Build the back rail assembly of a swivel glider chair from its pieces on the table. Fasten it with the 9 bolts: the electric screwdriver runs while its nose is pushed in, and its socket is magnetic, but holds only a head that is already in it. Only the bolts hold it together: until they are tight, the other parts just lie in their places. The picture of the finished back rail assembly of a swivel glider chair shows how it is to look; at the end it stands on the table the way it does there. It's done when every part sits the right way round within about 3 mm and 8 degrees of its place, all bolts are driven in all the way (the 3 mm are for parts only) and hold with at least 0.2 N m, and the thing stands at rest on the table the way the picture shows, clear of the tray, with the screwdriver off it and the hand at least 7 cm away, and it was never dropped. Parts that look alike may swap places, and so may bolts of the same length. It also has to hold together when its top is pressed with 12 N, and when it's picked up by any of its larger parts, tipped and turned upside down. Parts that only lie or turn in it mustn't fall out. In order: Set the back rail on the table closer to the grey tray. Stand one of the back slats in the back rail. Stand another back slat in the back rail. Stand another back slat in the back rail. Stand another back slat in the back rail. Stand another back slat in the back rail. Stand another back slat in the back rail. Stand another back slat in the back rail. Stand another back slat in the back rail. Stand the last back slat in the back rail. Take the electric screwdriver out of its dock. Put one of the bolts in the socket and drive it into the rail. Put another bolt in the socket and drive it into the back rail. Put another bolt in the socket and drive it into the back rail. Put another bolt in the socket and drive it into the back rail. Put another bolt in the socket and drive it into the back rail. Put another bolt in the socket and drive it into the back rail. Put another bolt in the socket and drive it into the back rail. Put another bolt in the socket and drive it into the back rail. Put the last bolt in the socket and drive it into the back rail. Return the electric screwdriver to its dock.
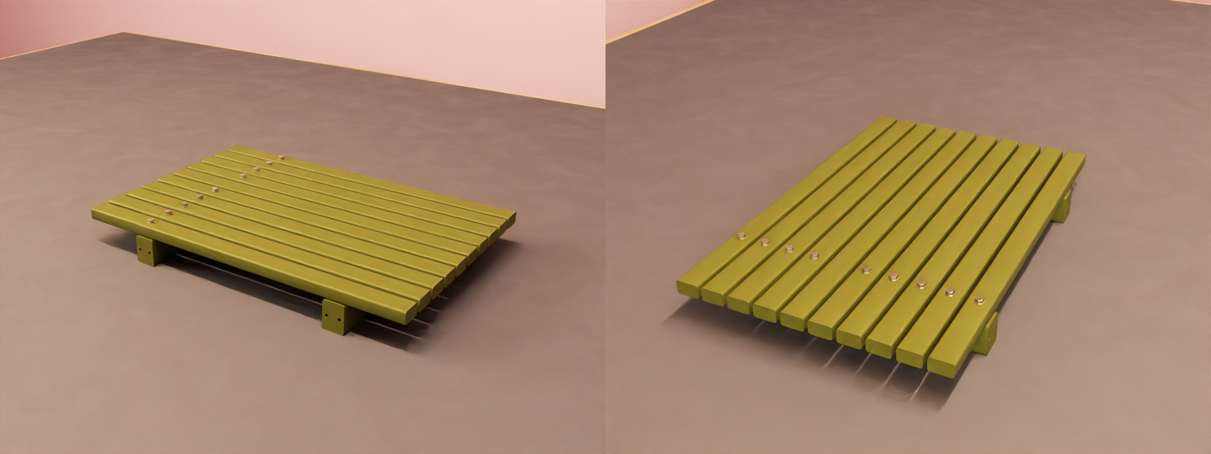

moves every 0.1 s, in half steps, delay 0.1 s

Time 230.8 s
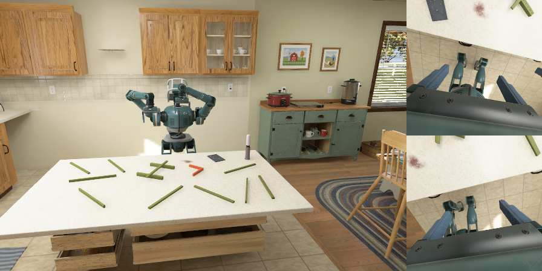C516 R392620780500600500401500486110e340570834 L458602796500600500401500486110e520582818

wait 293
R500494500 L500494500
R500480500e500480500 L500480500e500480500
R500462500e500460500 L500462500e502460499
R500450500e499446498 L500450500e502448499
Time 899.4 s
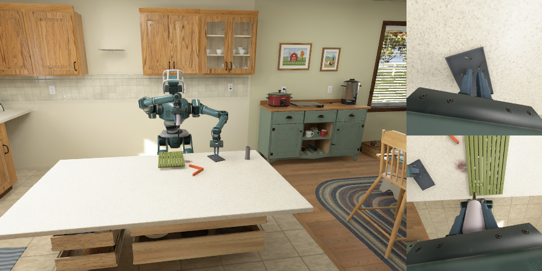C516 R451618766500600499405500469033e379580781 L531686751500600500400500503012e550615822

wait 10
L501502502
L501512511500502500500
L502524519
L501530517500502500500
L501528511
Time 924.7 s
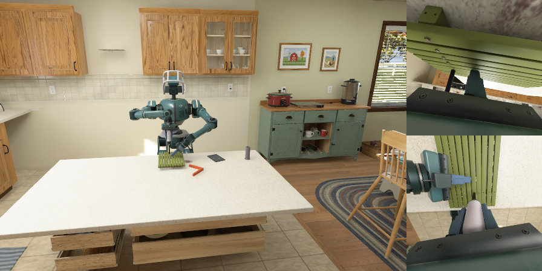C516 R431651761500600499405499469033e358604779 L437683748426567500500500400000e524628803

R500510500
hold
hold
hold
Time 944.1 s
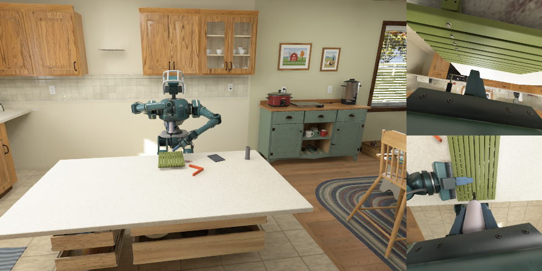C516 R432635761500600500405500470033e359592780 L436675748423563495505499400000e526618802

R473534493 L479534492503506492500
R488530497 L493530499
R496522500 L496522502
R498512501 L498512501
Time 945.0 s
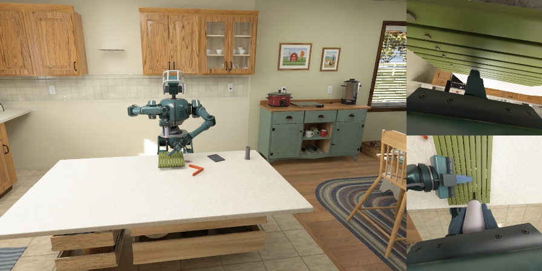C516 R427643760500600500405500469033e355596780 L431683747426567500501500400000e520622800

L500502500500502500500
hold
L500504500
hold
L500504500
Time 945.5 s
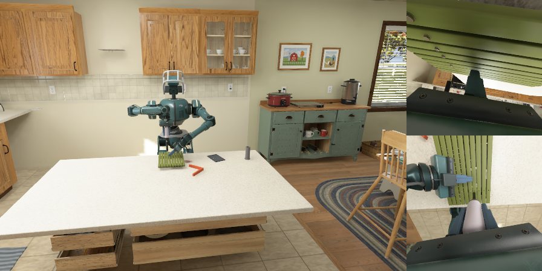C516 R427643760500600500405500469033e355596780 L431683747426567500500500400000e520622800

L498504501
L498504501
L500506500
L500500500
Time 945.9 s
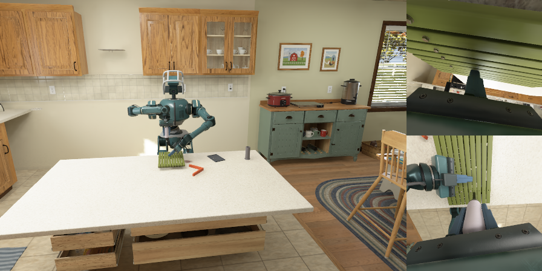C516 R427643760500600500405500469033e355596780 L431684747426567500500500400000e519623800

hold
hold
hold
hold
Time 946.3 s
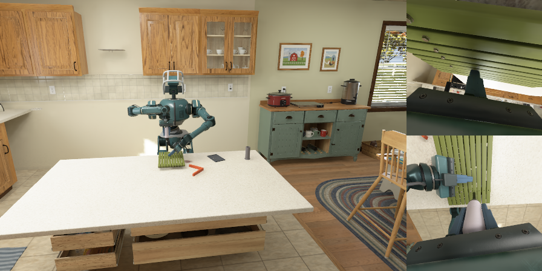C516 R427643760500600500405500469033e355596780 L431684747426567500500500400000e519623800

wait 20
R500502500
R498506501
R496510500
R496510500
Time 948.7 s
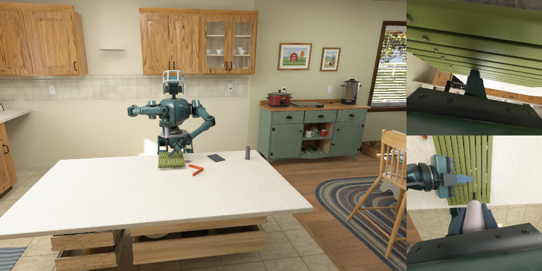C516 R427645760500600500405500469033e354597780 L431684747426567500500500400000e519622800

R497508499
R499506498
R501506497
R502506499
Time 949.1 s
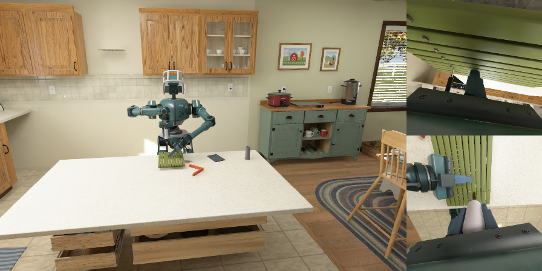C516 R426647759500600500405500469033e354598780 L431684747426567500500500400000e519622800

R501504502
R501504502
R500498500
hold
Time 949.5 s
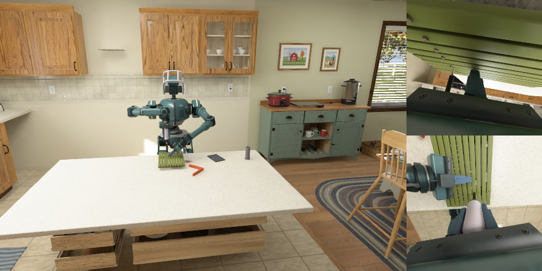C516 R426647760500600500405500469033e354598780 L431684747426567500500500400000e519622800

hold
hold
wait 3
R502498499
R502500499
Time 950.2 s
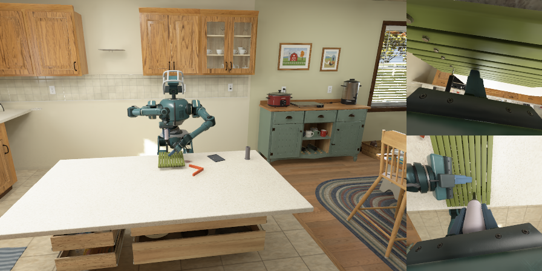C516 R427647759500600500405500469033e354598780 L431684747426567500500500400000e519622800

R504500500
R503498503
R500498504
R495496504
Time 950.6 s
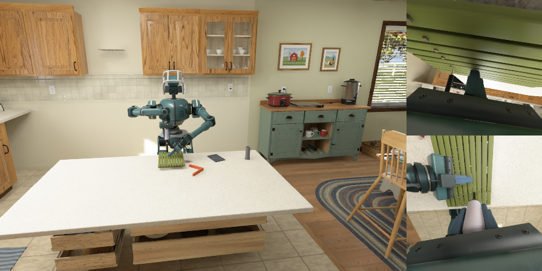C516 R427647760500600500405500469033e355598780 L431684747426567500500500400000e519622800

R494498501
R495498498
R498500496
R501498497
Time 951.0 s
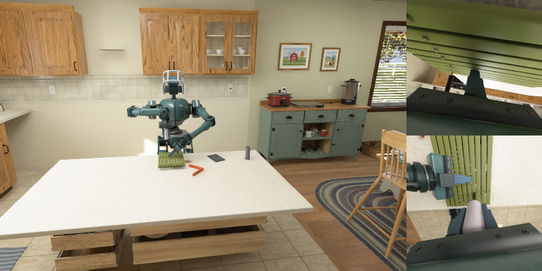C516 R426647760500600500405500469033e354598780 L431684747426567500500500400000e519622800

R504498500
R503498503
hold
hold
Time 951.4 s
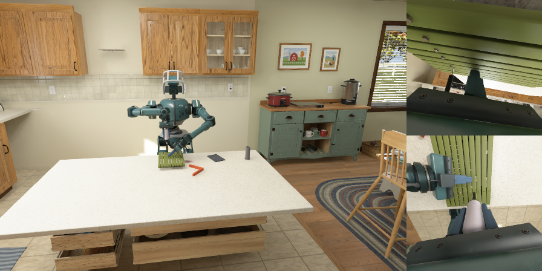C516 R427647760500600500405500469033e354598780 L431684747426567500500500400000e519622800

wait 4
R500502500
R499504498
R499504498
R500504500
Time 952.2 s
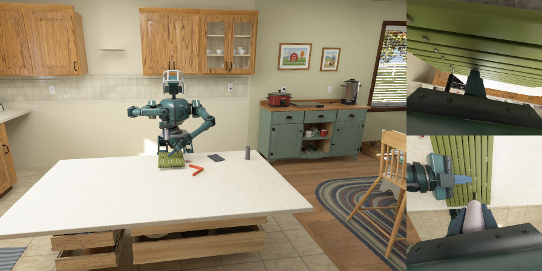C516 R426648760500600500405500469033e354599780 L431684747426567500500500400000e519622800

R498504501
R498504501
R497502499
R497502499
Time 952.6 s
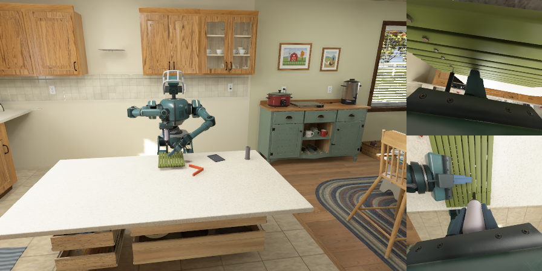C516 R426649760500600500405500469033e354599780 L431684747426567500500500400000e519622800

R498502501
R500502500
R500502500
R499502498
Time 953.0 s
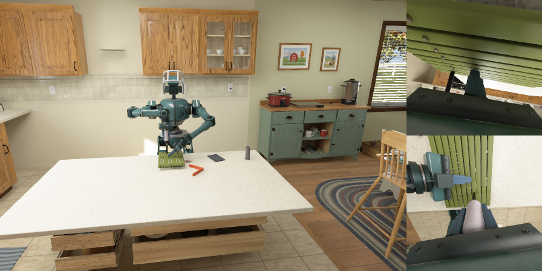C516 R426650760500600500405500469033e354600780 L431684747426567500500500400000e519622800

R500498500
hold
R500498500
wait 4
R499500498
R501500497
R504500498
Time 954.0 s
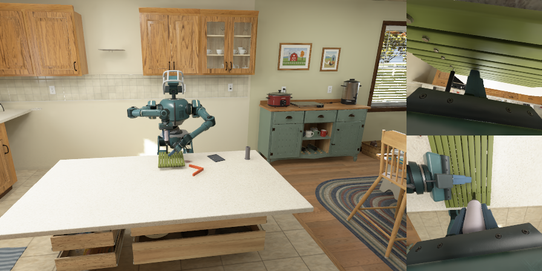C516 R426650759500600500405500469033e354600780 L431684747426567500500500400000e519622800

R503500503
R502500505
R498502505
R495502502
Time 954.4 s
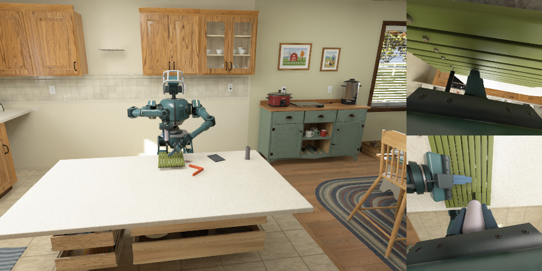C516 R426650760500600499405499469033e354600780 L431684747426567500500500400000e519623800

R496502500
R497502497
R498502496
R501502497
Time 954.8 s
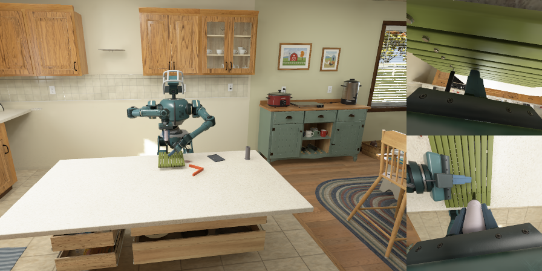C516 R426650760501600500405501469033e353600780 L431684747426567500500500400000e519623800

R502502499
hold
hold
R500502500
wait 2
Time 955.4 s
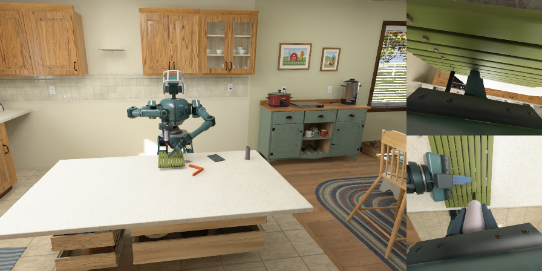C516 R426650760500600500405500469033e354600780 L431684747426567500500500400000e519623800

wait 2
R500506500
hold
R500506500
R500506500
R500508500
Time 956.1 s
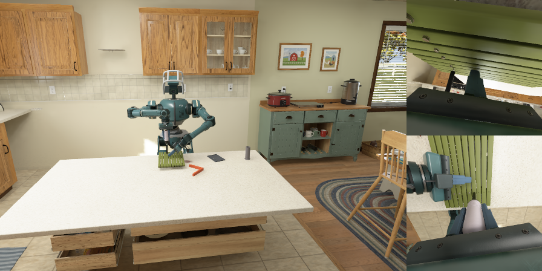C516 R426650760500600500405500469033e354600780 L431684747426567500500500400000e519622800

hold
R500508500
hold
R500508500
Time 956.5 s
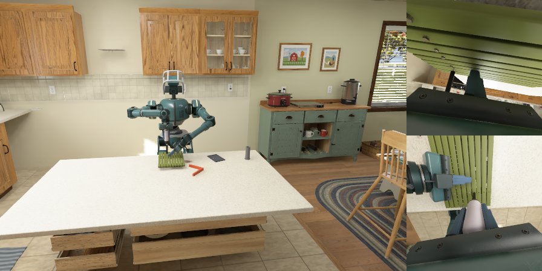C516 R426651760500600500405500469033e353600780 L431684747426567500500500400000e519623800

hold
R500508500
hold
R500508500
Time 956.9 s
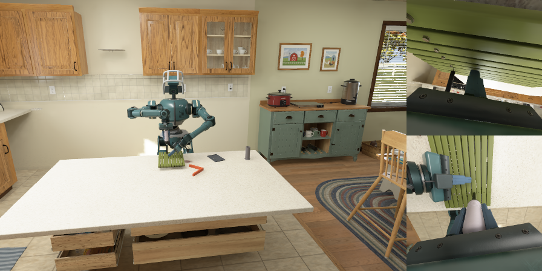C516 R426651760500600500405500469033e353600780 L431684747426567500500500400000e519623800

hold
R500510500
hold
R500508500
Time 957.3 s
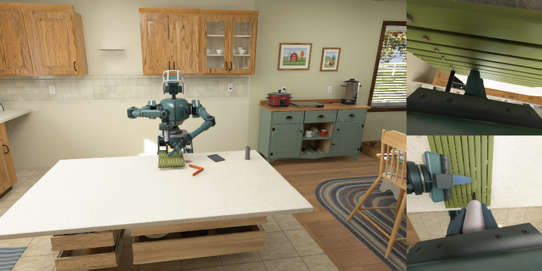C516 R426651760500600500405500469033e353600780 L431684747426567500500500400000e519623800

hold
hold
hold
hold
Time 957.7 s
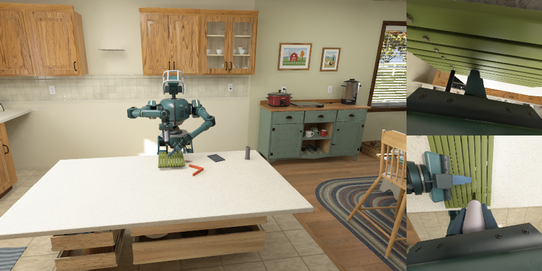C516 R426651760500600500405500469033e353600780 L431684747426567500500500400000e519623800

hold
Re503544497
hold
hold
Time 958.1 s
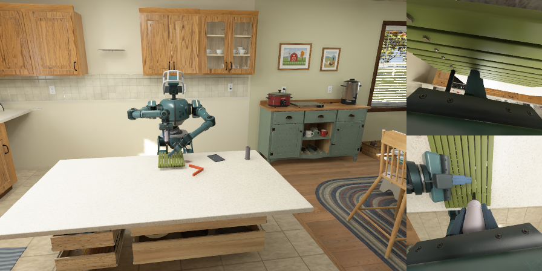C516 R426651760500600500405500469033e354606780 L431684747426567500500500400000e520623800

R500508500
hold
hold
hold
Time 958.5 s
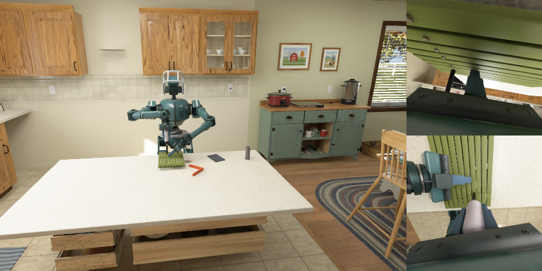C516 R426651760500600500405500469033e354606780 L431684747426567500500500400000e519623800

R500508500
hold
R500510500
hold
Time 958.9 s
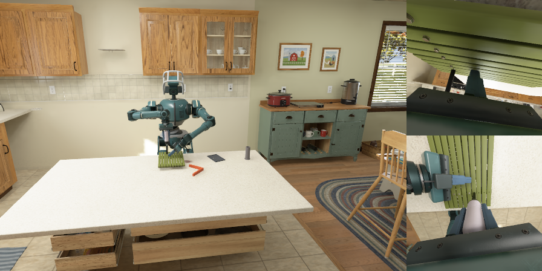C516 R426652760500600500405500469033e354606780 L431684747426567500500500400000e519623800

hold
hold
hold
hold
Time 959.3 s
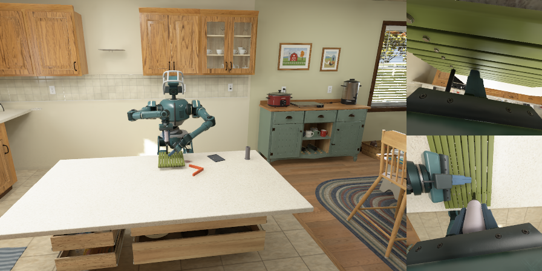C516 R426652760500600500405500469033e354606780 L431684747426567500500500400000e519623800

R500508500
hold
R500510500
hold
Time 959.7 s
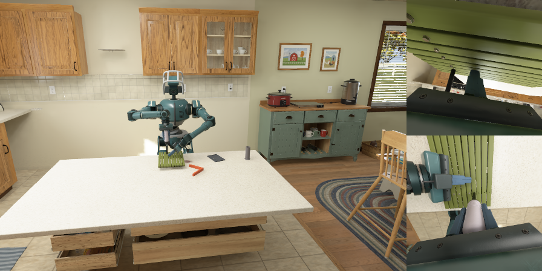C516 R426652760500600500405500469033e354606780 L431684747426567500500500400000e519623800

R500508500
hold
R500508500
hold
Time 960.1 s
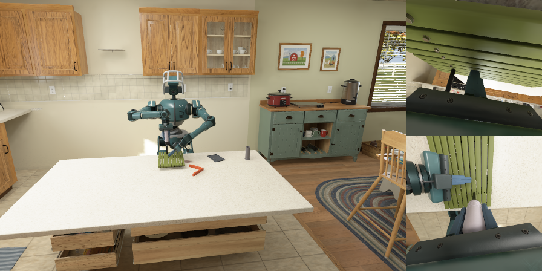C516 R426652760500600500405500469033e354606780 L431684747426567500500500400000e519623800

hold
R500510500
hold
R500508500
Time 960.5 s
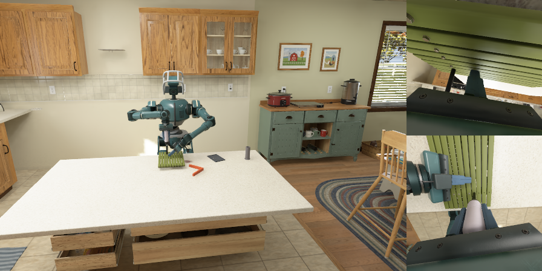C516 R426652760500600500405500469033e354606780 L431684747426567500500500400000e519623800

hold
R500508500
hold
hold
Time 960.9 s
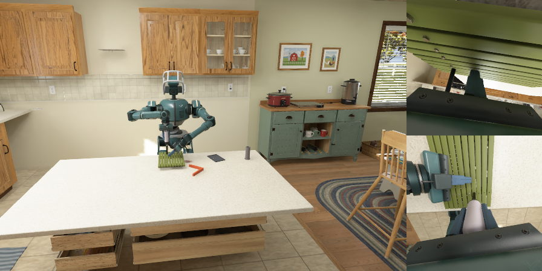C516 R426652760500600500405500469033e354606780 L431684747426567500500500400000e519623800

hold
R500510500
hold
R500508500
